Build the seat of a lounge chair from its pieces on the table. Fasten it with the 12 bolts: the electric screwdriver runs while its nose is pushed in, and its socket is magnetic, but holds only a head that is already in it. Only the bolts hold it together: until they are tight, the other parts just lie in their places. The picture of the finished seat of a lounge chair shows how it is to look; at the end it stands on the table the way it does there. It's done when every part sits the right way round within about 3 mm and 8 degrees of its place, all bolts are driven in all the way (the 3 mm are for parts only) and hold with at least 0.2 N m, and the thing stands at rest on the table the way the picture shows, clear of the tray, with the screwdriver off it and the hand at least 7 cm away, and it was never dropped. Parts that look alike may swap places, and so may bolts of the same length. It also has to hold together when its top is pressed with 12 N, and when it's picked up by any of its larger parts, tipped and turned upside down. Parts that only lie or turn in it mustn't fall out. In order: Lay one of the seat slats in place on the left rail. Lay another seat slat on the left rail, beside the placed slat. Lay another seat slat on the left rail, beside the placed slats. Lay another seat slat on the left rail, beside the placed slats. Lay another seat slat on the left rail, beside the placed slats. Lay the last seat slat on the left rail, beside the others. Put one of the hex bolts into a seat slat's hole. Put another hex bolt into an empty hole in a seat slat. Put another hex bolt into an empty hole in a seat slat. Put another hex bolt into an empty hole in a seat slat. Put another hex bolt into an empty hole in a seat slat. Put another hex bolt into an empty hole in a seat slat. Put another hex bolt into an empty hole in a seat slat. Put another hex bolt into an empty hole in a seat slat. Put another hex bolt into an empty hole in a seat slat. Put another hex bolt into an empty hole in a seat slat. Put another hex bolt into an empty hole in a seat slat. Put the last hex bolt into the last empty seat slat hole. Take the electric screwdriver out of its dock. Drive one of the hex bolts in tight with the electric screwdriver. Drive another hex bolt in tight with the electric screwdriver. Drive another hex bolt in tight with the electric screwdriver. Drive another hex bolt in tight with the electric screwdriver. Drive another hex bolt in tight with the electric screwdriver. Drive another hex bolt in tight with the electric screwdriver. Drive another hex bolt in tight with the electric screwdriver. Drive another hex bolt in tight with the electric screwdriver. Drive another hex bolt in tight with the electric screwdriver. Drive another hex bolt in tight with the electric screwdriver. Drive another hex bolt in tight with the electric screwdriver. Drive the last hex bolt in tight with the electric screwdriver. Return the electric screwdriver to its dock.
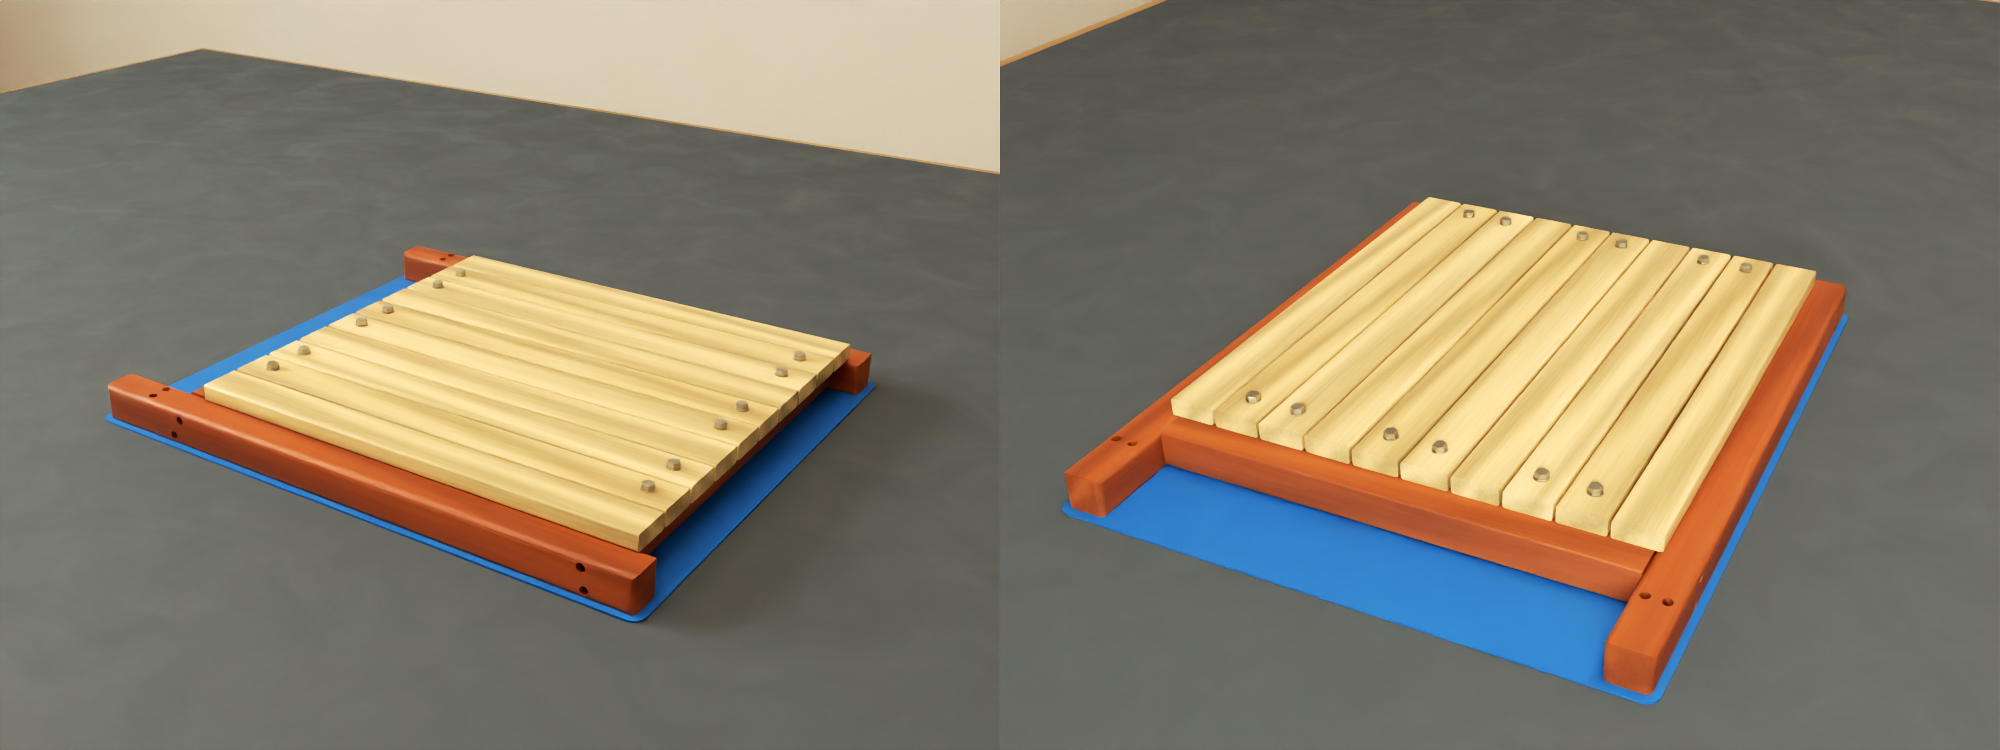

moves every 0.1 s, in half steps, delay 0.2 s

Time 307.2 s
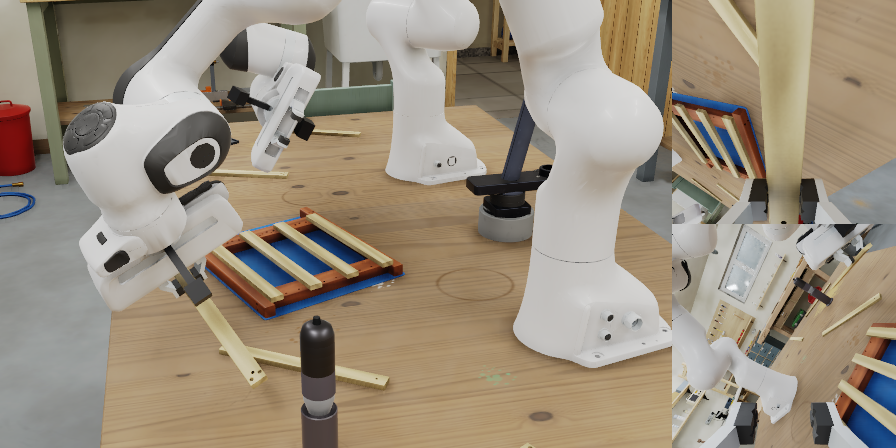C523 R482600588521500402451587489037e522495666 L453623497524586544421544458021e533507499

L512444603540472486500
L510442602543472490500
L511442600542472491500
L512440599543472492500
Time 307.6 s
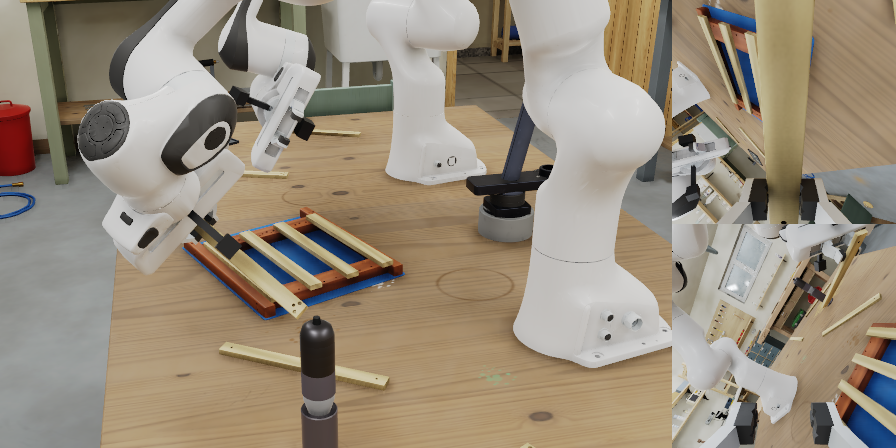C523 R482600588521500402451587489037e522495666 L455612518522568570436564458021e538504500

L512440599542472494500
L513442597543472497500
L514442595540472500500
L512446591540472500500
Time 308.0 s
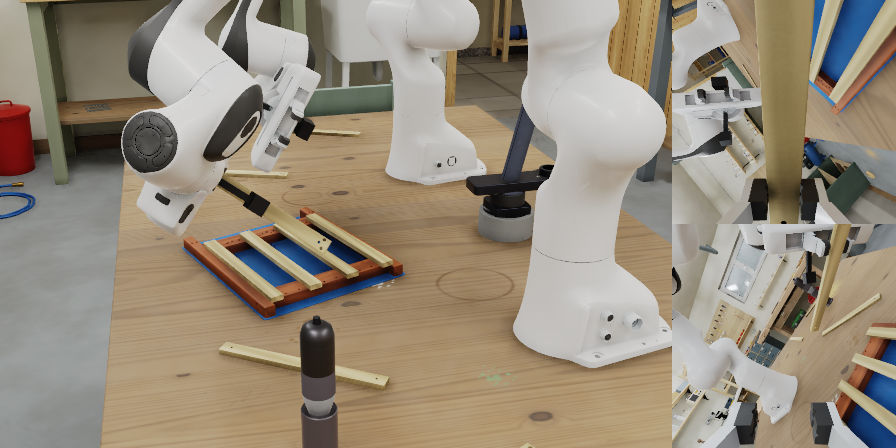C523 R482600588521500402451587489037e522495666 L458600539509544590447578467021e544500503

L509448592541474503500
L506456590540474505500
L499470578531478504500
L495488563519486503500
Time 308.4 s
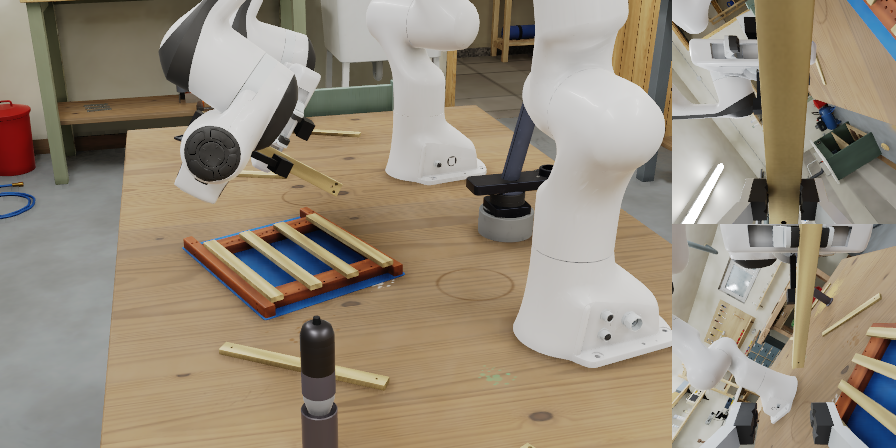C523 R482600588521500402451587489037e522495666 L460589558491517598452585481021e550496506

L492498545509492501500
L494502532
L496502517
hold
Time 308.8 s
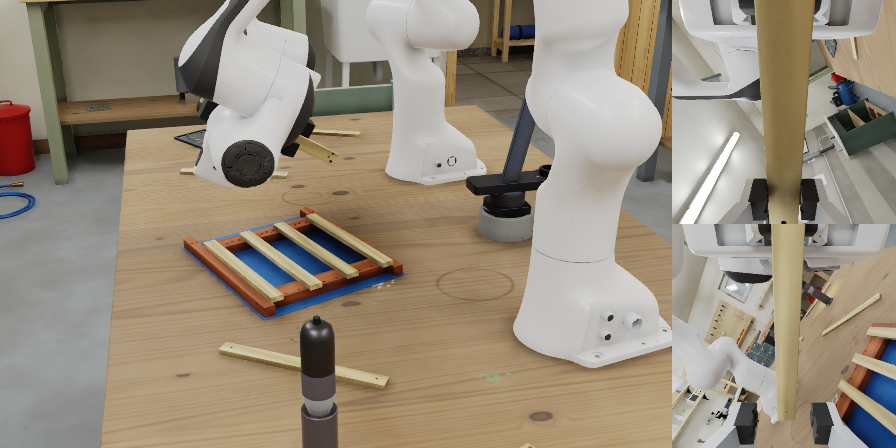C523 R482600588521500402451587489037e522495666 L459585572480501598451587489021e550496509

L500500500
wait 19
R501500498
R503502492
R503502485
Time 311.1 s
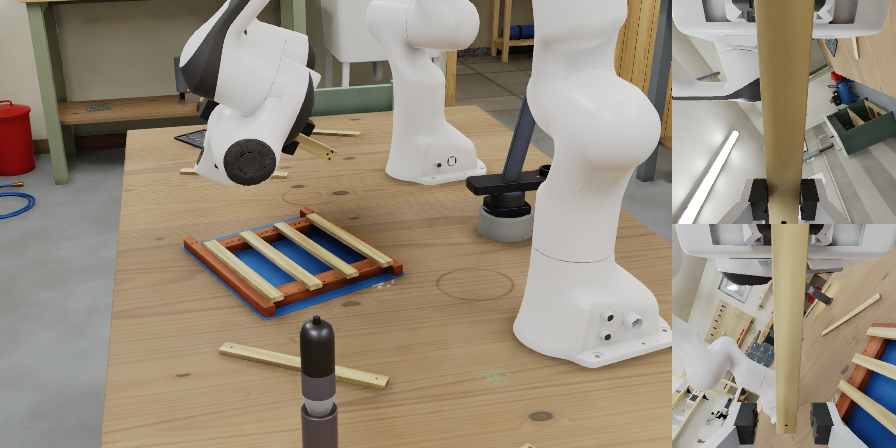C523 R482600588521500402451587489037e522495666 L459585574479501598451587489021e549497510

R504504476
R505504470
R508504469
R506500476
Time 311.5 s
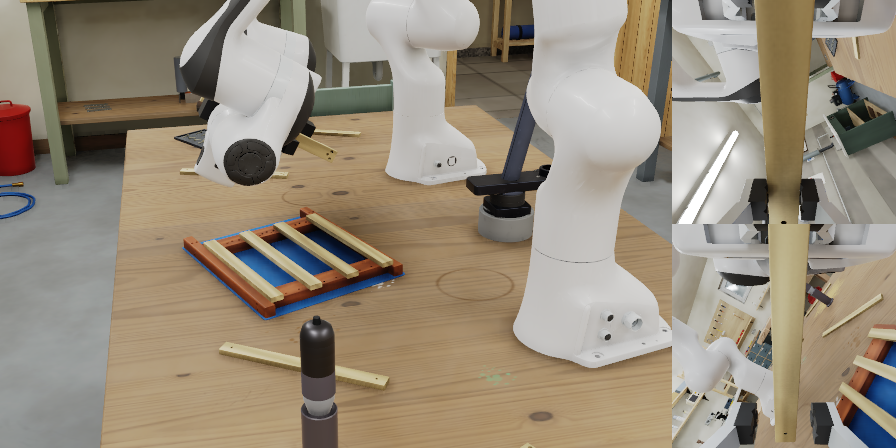C523 R483600585521500402451586489037e522495664 L459585574479501598451587489021e549497510

R504500483
R501500491
hold
hold
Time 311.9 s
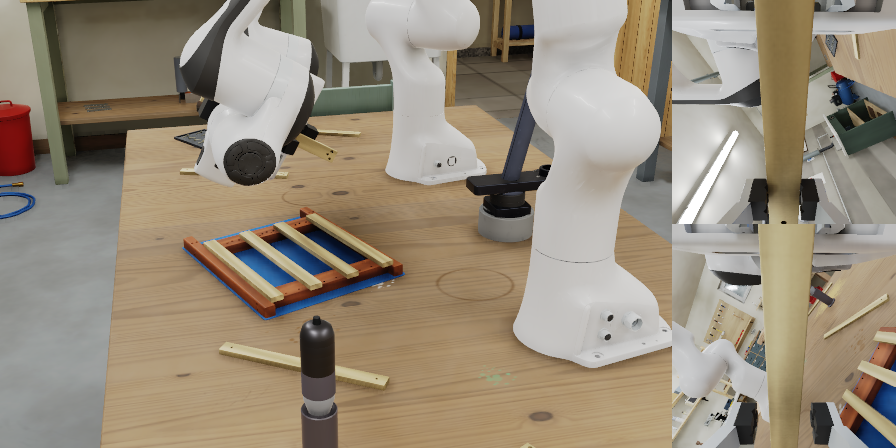C523 R484601580521500402451587489037e522496662 L459585574479501598451587489021e549497510

hold
hold
R500500500500500500464
hold
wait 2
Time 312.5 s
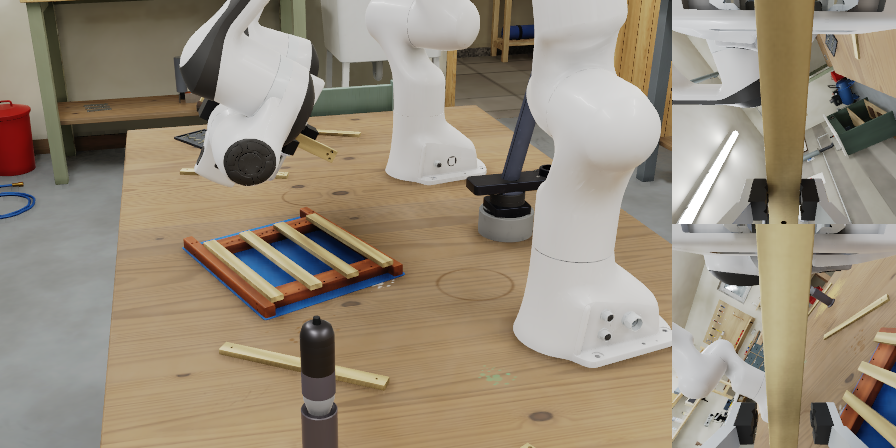C523 R484601579521500402451587489035e522496662 L459585574479501598451587489021e549497510

hold
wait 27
L500500500500500500515
hold
hold
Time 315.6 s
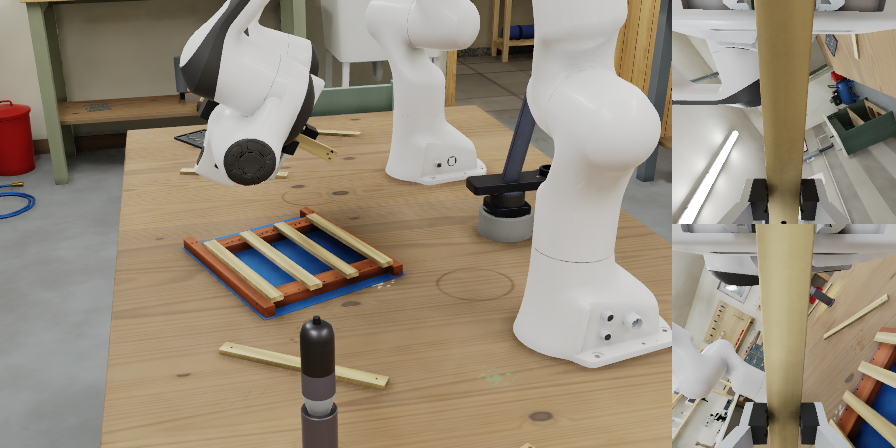C523 R484601579521500402451587489021e522496662 L459585574479501598451587489021e549497510

hold
hold
L503500492
L506500480
L507500459
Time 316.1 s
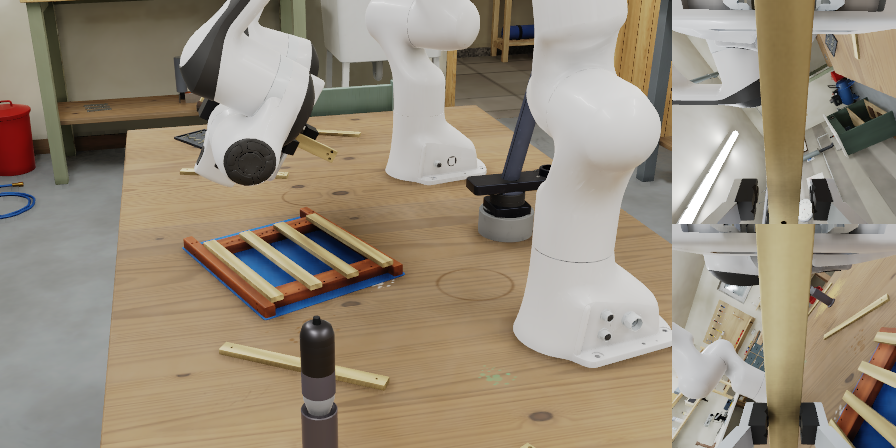C523 R484601579521500402451587489021e522496662 L459585574480501598451587489036e549497510

L511502443496502502500
R502504501504496505500 L521506423489502502500
R503512502510490511500 L533506409481504504500
R508520503517482521500 L540508402475504502500
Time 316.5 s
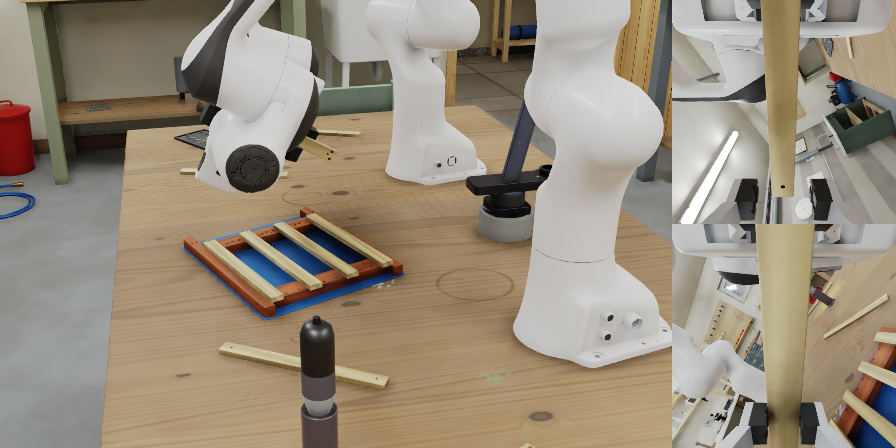C523 R484601579522500402451586489021e522496662 L461586565480503598451586487036e551496508

R511528505522476529500 L542508403473504501500
R512532503526472534500 L542508403469502499500
R514538504529472536500 L541508400468502498500
R514538504528472537500 L542508396466502497500
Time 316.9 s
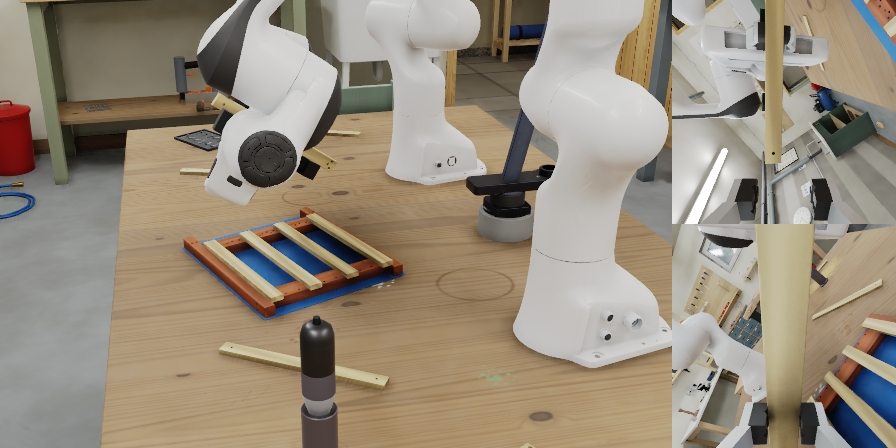C523 R486605580533516407438578492021e523496662 L469587544481519596449582473036e561492506

R512538508528470537500 L543510397464500493500
R513536506529470536500 L545510398463498490500
R513536506529472536500 L544510400462498489500
R514538504529472536500 L543512401461496487500
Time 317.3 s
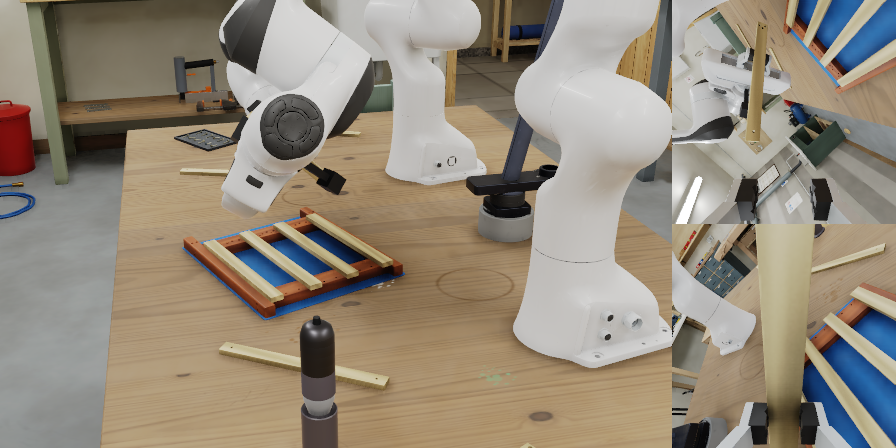C523 R488613581543544421421561491021e525495661 L478589523481543589452575454036e573490506

R513538506529470536500 L541510405463496483500
R513538506529470536500 L534508422469496485500
R512538508529472536500 L523504443478496490500
R511538509529472536500 L512502470487498494500
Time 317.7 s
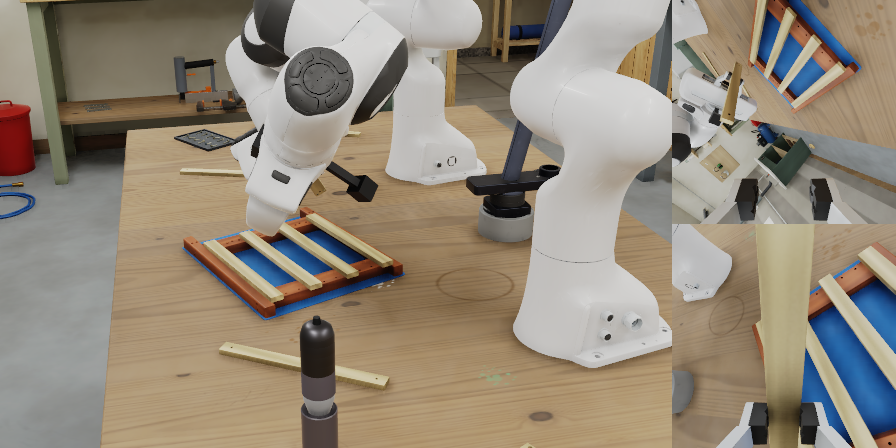C523 R491621583543569442411542483021e527495659 L487591503484565574461565435036e583489508

R511538509528472537500
R511538509526470536500
R509538508529470536500 L500500500
R509538508529472536500
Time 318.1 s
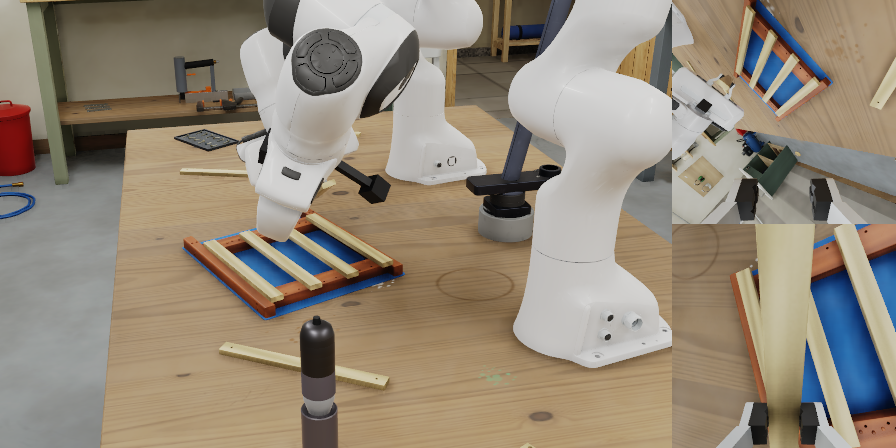C523 R493629584532588466407522470021e530496656 L490591498485571569464561430036e586489509

R512536508526472536500
R509536508525474535500
R506536506523476531500
R504532505516484520500
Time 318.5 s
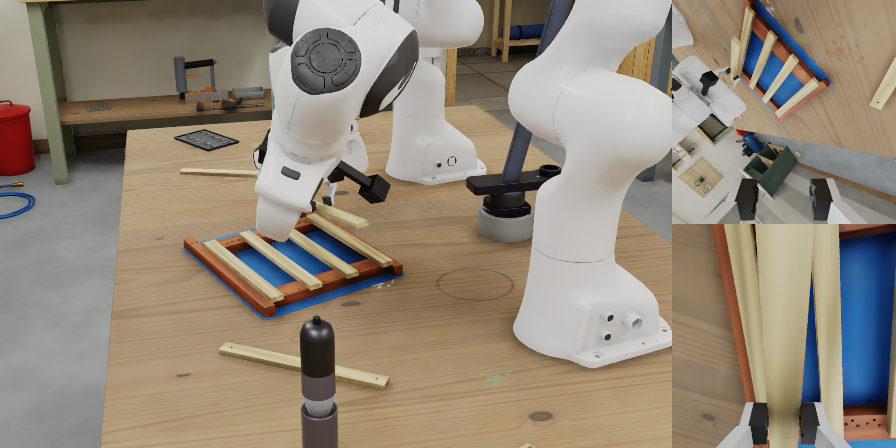C523 R494636586512599489412506453021e533498650 L490591498486571569464561430036e586489509

R502526504506492509500
R501516503
hold
hold
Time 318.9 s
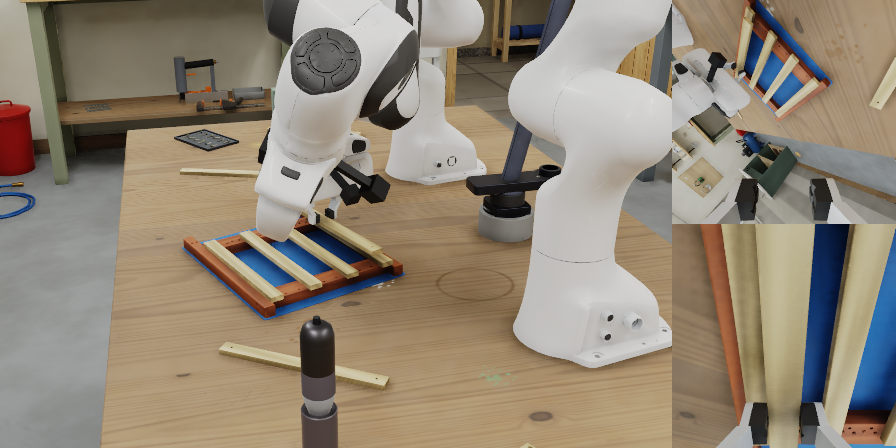C523 R495642587500600499417500445021e535501643 L490591498486571569464561430036e586489509

hold
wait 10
R498506499
R498514499
R497520501
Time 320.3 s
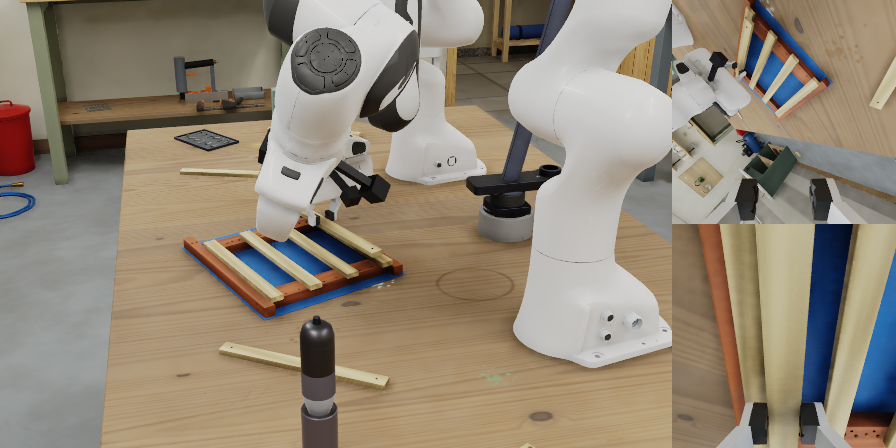C523 R495642587501600499416500445021e535501642 L490591498486571569464561430036e586489509

R497518501
R500510500
hold
hold
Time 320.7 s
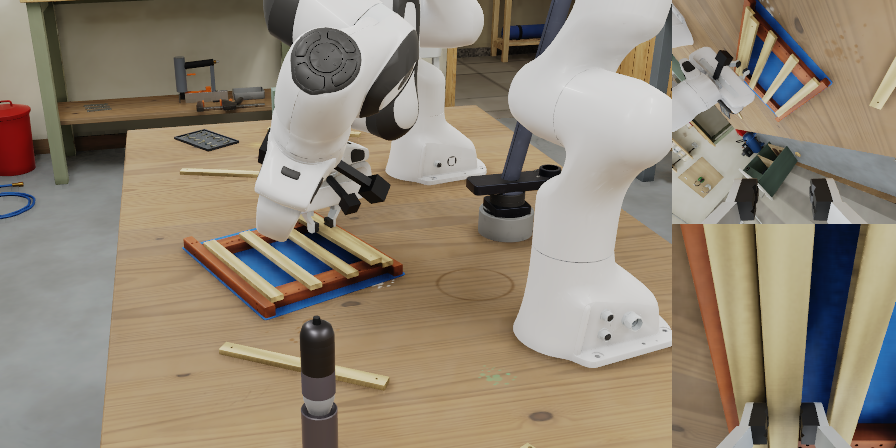C523 R494646587501600499416500445021e534503640 L490591498486571569464561430036e586489509

hold
hold
Re484498506
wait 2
R500500500500500500500
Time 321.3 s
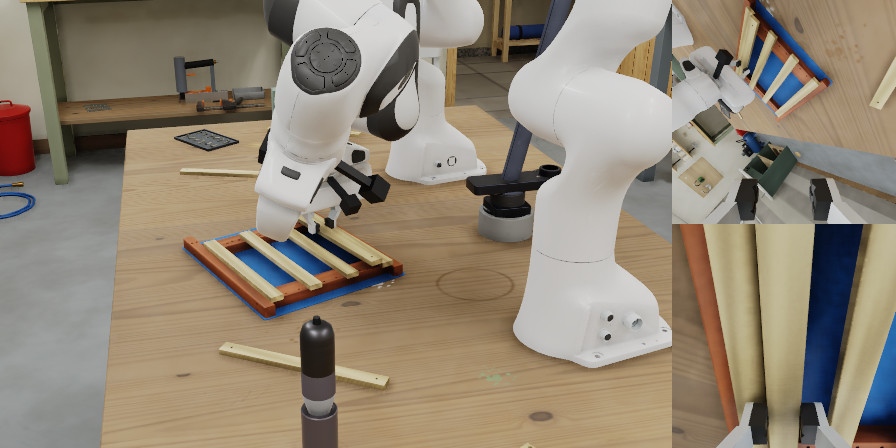C523 R495646587500600499416500445021e533503640 L490591498486571569464561430036e586489509

hold
hold
hold
hold
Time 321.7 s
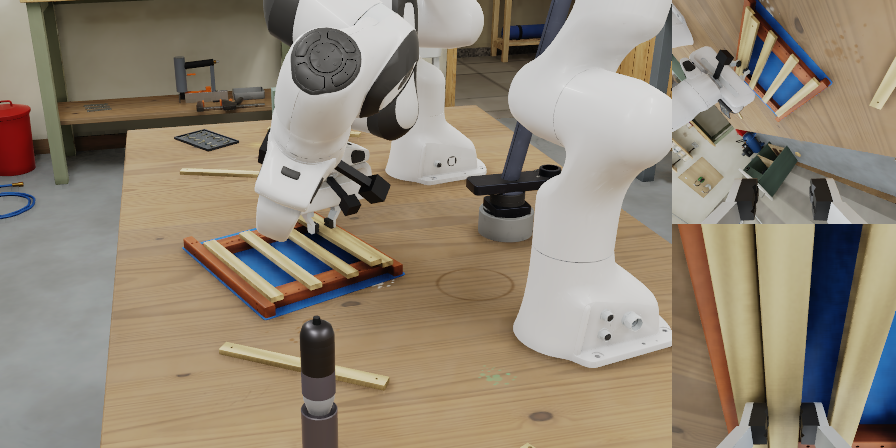C523 R494646587500600499416500445021e532503640 L490591498486571569464561430036e586489509

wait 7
R500500500500500500514
R500500500500500500504
hold
hold
hold
hold
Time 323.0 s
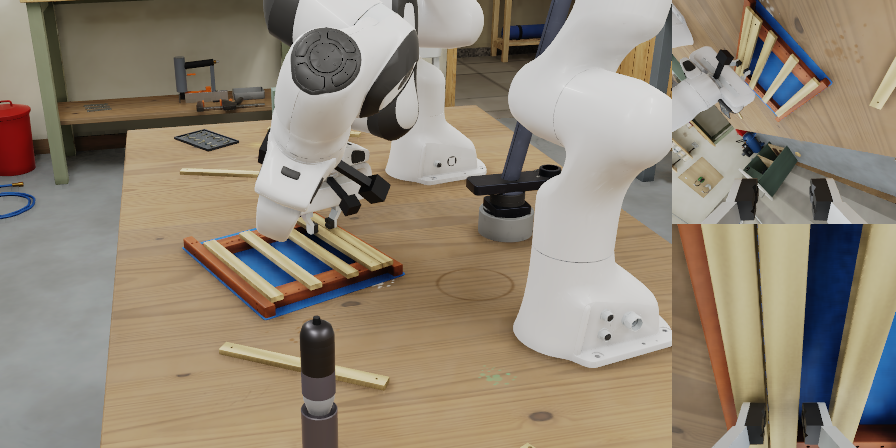C523 R494646587500600499416500445025e532503640 L490591498486571569464561430036e586489509

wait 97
R500496500500500500511 L500504500498504503500
R500488500 L502510497492514512500
R498474503497502498500 L503522495485528523500
R492456512487506491500 L505534492477546535500
R481440526477510485500 L507544490472558544500
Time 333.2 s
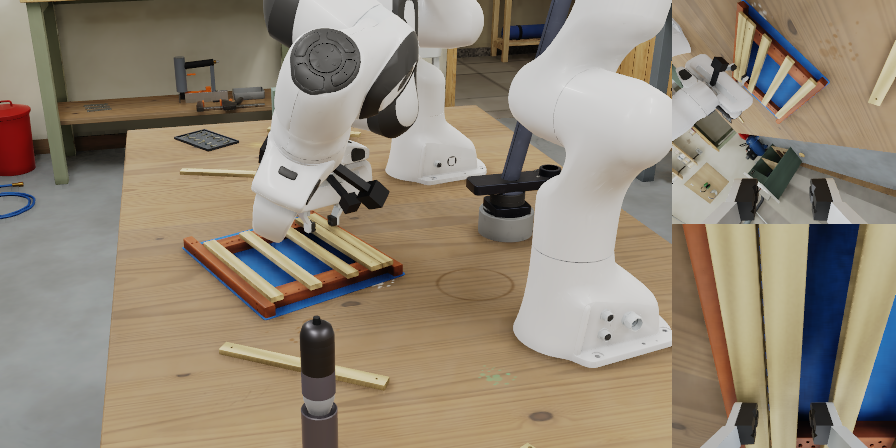C523 R494645587500600499416500445036e532503641 L490593497486573567455556430036e586489509

R472428544467512481500 L510546488469564547500
R463422557462514478500 L510546488471566545500
R458420561459514475500 L513546487470568542500
R455420561458514477500 L512546486469570540500
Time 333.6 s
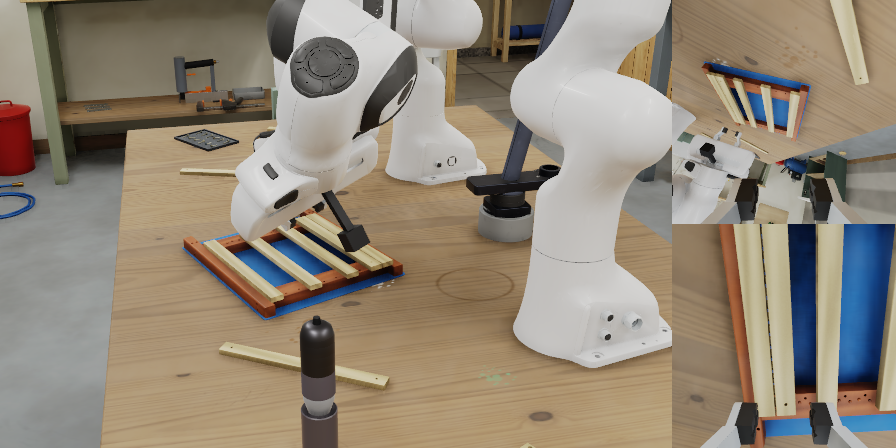C523 R490632593510597480413499451036e531496655 L492601495489581557416523451036e584489508

R455422566458514480500 L510546488469572537500
R452424569458516480500 L509546487471574534500
R451426571457516482500 L510548485472576532500
R450428570457514482500 L511548483471576529500
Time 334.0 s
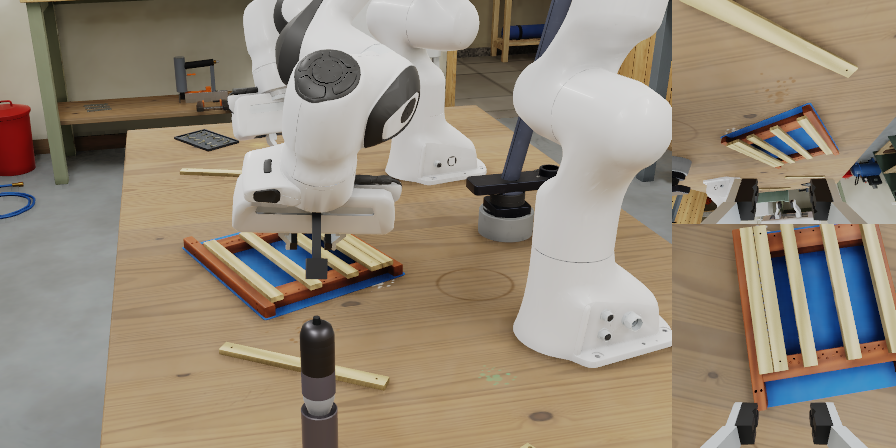C523 R481616607520585451408499461036e537490675 L494611492491589544400490499036e581489507

R451428568456514483500 L512548486471578526500
R452428567455514485500 L512548486473578523500
R452426567455514488500e505502539 L512548486474580519500
R457434563460512488500 L512548489475580517500
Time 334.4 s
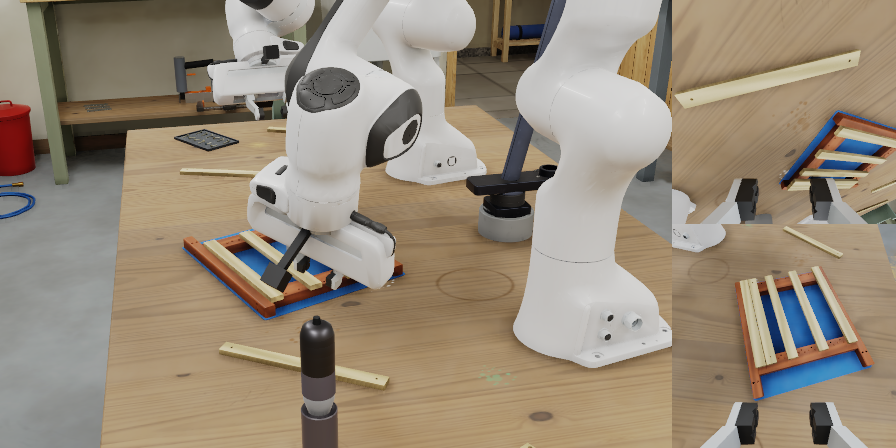C523 R471601621522563425404500471036e542489688 L496621489494595531421476556036e575489506

R467450550468510491500 L511548490474582514500
R479468532480506494500 L510550488476582511500
R490486515489502498500 L510550488477582509500
L513550487478582505500
